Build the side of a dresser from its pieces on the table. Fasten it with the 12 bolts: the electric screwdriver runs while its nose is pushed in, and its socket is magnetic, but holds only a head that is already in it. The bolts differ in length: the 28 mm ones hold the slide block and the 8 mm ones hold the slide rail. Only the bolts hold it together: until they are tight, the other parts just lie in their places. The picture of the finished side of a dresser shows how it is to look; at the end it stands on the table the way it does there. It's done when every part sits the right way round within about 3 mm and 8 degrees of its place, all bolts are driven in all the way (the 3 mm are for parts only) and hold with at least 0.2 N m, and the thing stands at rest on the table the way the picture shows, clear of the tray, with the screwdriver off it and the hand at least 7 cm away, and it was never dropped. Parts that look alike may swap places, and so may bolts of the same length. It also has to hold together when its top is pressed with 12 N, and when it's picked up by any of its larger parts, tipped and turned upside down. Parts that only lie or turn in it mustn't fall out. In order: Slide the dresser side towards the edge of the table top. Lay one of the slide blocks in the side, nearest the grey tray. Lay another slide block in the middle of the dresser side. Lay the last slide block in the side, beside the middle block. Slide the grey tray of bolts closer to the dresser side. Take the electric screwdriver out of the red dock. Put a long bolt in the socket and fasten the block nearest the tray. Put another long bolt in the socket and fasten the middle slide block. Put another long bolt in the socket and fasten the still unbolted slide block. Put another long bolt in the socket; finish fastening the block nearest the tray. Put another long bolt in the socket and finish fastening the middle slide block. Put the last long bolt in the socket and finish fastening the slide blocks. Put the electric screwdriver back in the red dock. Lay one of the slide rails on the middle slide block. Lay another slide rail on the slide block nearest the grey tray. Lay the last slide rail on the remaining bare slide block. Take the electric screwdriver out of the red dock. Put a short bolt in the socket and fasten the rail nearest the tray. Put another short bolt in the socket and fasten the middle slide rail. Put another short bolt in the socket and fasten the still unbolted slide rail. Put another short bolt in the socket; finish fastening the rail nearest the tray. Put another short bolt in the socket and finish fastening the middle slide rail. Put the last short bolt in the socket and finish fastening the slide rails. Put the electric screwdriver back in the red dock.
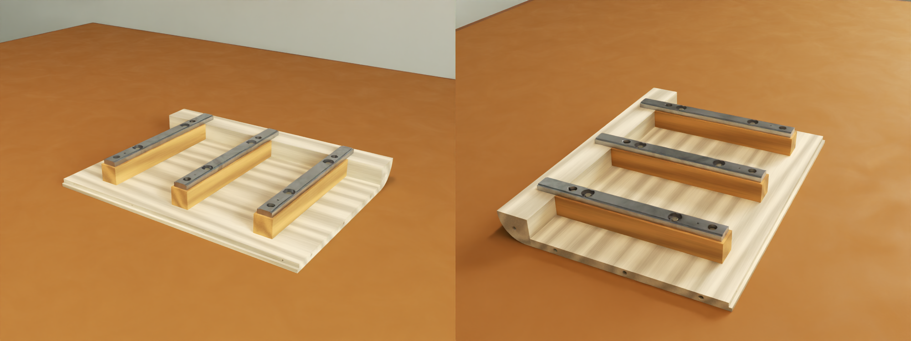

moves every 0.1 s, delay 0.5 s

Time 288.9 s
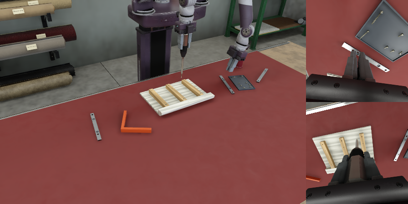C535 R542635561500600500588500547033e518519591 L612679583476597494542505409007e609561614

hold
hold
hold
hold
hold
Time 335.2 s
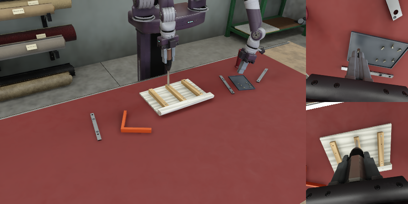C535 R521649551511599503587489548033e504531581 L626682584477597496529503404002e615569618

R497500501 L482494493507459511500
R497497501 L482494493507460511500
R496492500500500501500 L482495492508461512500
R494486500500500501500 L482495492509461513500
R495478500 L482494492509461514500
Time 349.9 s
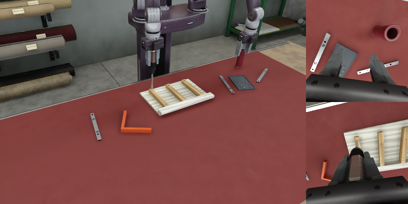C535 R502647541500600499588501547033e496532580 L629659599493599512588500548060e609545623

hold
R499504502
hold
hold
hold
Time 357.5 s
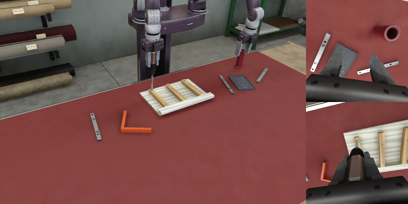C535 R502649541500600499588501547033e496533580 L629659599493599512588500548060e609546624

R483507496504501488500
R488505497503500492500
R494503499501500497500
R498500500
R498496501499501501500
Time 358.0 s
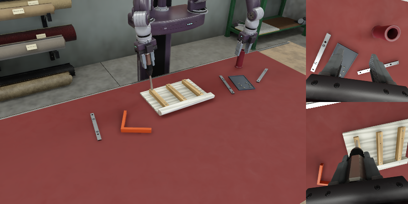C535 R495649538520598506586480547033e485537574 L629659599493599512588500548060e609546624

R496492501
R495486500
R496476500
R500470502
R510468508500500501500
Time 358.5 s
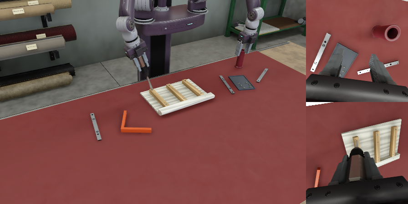C535 R491649537531594510583468546033e480540572 L630659599493599512588500548060e609546624

R525469515499500503500
R537474522499499505500
R543481526499499505500
R544486528499500504500
R543488530499500504500
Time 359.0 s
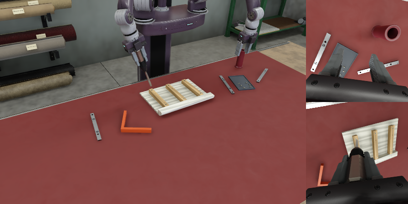C535 R490639537530595509583469545033e482533580 L629659599493599512588500548060e609545624

R542489530499500505500
R543489529498500505500
R545489529498500504500
R545489528499500504500
R545489528499500504500
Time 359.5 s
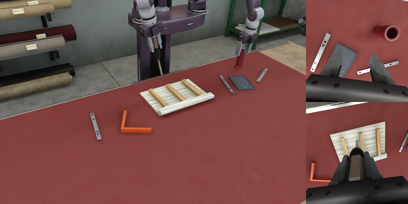C535 R511629549521598506586479546033e494523596 L629659599493599512588500548060e609545624

R546488528499499504500
R545487528499499504500
R541486526499500504500
R534489523500500503500
R525492517500500502500
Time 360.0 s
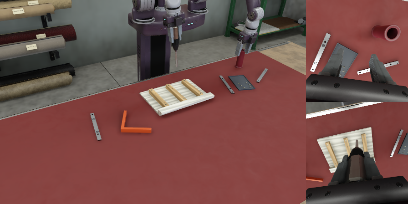C535 R535624564510599503588490547033e503520607 L629659599493599512588500548060e609546624

R515495511
R506497505
hold
R499498500500500500500
hold
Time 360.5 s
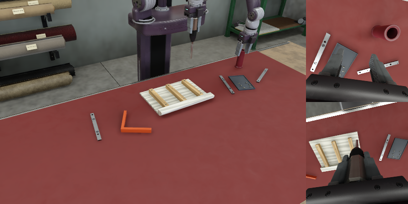C535 R556618577501600501588499548033e511520610 L630659599493599512588500548060e609546624

hold
B500502500
B500508500
B500517500
B500528500
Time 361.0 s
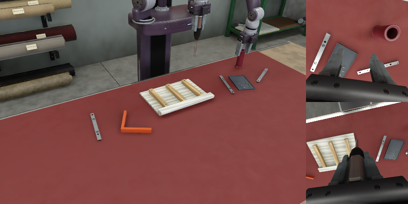C535 R559618578500600501588499548033e512521610 L630659599493599512588500548060e609546624

B500538501
B500546501
B500553501
B500559501
B500563501
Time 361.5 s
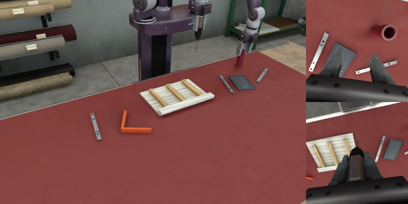C535 R563618580501600501588499548033e518521614 L633659601494599512588500548060e615546627

R500498502 B500566501
B500568501
B500567501
B500564501
B500560501
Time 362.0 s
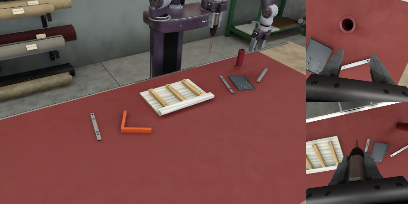C535 R588618594500600501588499548033e544521628 L659659615493599512588500548060e641546642

B500555500
B500548500
B500540501
B500530501
B500520500
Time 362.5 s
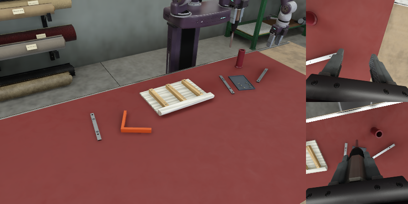C535 R621618612500600500588500548033e576521645 L691660633493599512587501549060e672546659

B500510500
hold
hold
hold
hold
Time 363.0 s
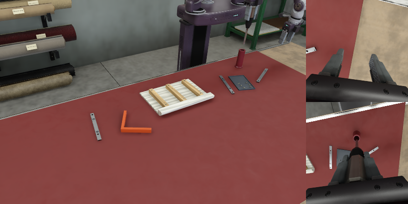C535 R641618623500600500588500548033e593521654 L711660644493599512587501549060e689545668

hold
hold
hold
hold
hold
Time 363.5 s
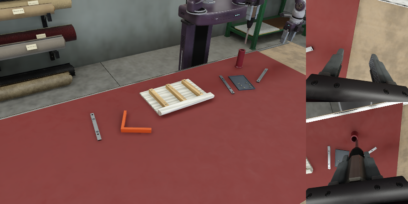C535 R641618623500600501588499548033e593521655 L711659644493599512587500549060e690546669

hold
R499499501
R495502499
R492505498
R492506498499501500500
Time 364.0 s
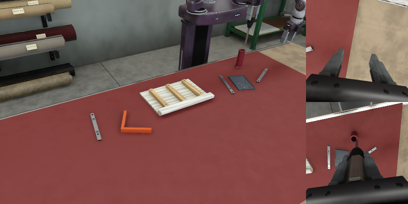C535 R641618623500600501588499548033e593521655 L711659644493599512587500549060e690546669

R493504498
R496501499
hold
hold
R499498501
hold
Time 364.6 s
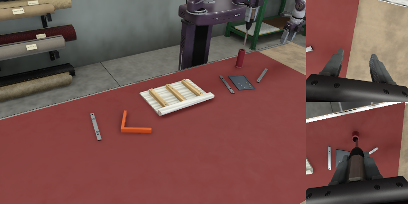C535 R638620622500600500588500548033e593521654 L711659644493599512587500549060e690546669

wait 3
R499503500
R499512499
R498518499
R498518500
R499516501
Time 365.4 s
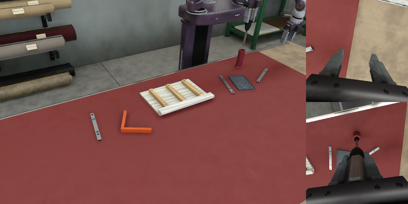C535 R638621622500600500588500548033e593521654 L711659644493599512587500549060e690546669

R499516501
R499520501
R499525501
R498530501
R499531501
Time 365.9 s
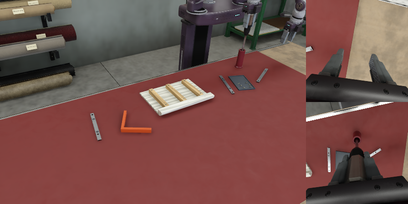C535 R638630621500600500588500548033e598524651 L711660644493599512587500549060e690546669

R499528501500500499500
R498523501
R498515501
R499506501
hold
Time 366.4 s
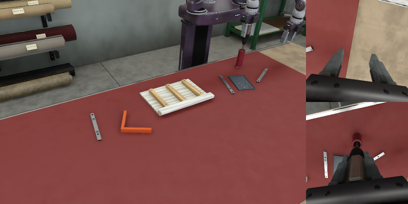C535 R638645621500600500588500547033e606531645 L711660644493599512587500549060e690546669

hold
hold
hold
R499499499
R499500499
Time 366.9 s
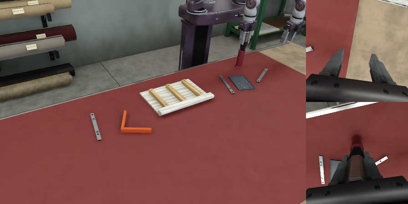C535 R638653621501600500588499548033e609535642 L711660644493599512587500549060e690545669

hold
hold
hold
hold
hold
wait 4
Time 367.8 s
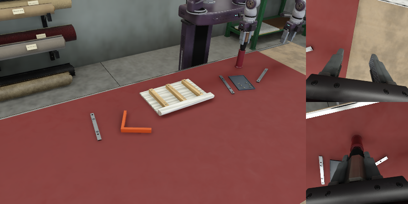C535 R638653621501600501588499547033e610535641 L711659644493599512587500549060e690546669

hold
R500500499499500500529
hold
R498498501500500500500
R497490501
R497479500
R498468501
R499460502
R499460501
R498464500
